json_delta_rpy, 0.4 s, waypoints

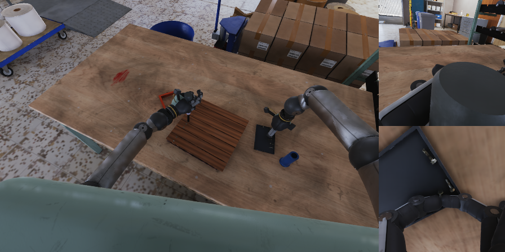R 601 -358 4, 5 -3 -100, 81 -58 6, 0, tips 0 -9 128, 23 87 141, 0 6 130, -23 89 140. L 653 35 191, 76 -64 2, -64 -76 4, 0, tips 0 -3 138, 23 31 54, 0 16 78, -23 34 49. Base. Camera 121 8 768, 51 7 -86, 14 -99 0

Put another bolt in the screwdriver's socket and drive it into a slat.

{"right": {"position": {"x": -1.0, "y": 0.3, "z": 0.7}, "rotation": {"roll": 0.3, "pitch": 0.5, "yaw": 0.1}, "thumb": {"thumb_x": 0.0, "thumb_y": 3.1, "thumb_z": -1.8}, "index": {"index_x": 0.0, "index_y": -5.2, "index_z": 2.2}, "middle": {"middle_x": 0.0, "middle_y": -4.4, "middle_z": -2.8}, "ring": {"ring_x": 0.0, "ring_y": 0.1, "ring_z": -1.1}}, "left": {"position": {"x": -1.1, "y": 0.1, "z": -2.8}, "rotation": {"roll": -0.5, "pitch": -0.8, "yaw": -0.1}, "thumb": {"thumb_x": 0.0, "thumb_y": -15.0, "thumb_z": -8.0}, "index": {"index_x": -1.0, "index_y": -40.8, "index_z": -32.9}, "middle": {"middle_x": 1.0, "middle_y": -28.0, "middle_z": -58.0}, "ring": {"ring_x": 1.0, "ring_y": -46.0, "ring_z": -29.9}}, "base": {"forward": 0.1, "left": 0.0, "turn_left": 0.0}}
